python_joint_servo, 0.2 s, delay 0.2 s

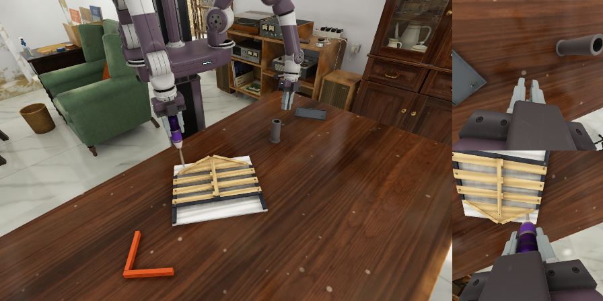R joints 1 28 24 99 2 27 -2, 452 -193 974, 3 1 -100, -2 -100 -1, 35. L joints 44 26 68 68 48 28 -91, 357 369 850, 22 -26 -94, -6 -96 26, 14. Torso joints 785. Base. Camera 1147 -330 1423, -71 33 -63, 46 89 -5
right.servo_j([0.020, 0.489, 0.422, 1.730, 0.027, 0.464, -0.030])
right.gripper.move(0.035)
left.servo_j([0.769, 0.451, 1.182, 1.194, 0.838, 0.493, -1.595])
left.gripper.move(0.014)
torso.move(0.785)
base.move(0.000, 0.000, 0.000)

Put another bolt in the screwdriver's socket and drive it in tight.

right.servo_j([0.024, 0.487, 0.423, 1.732, 0.026, 0.462, -0.032])
right.gripper.move(0.000)
left.servo_j([0.879, 0.628, 1.049, 1.012, 0.484, 0.547, -1.840])
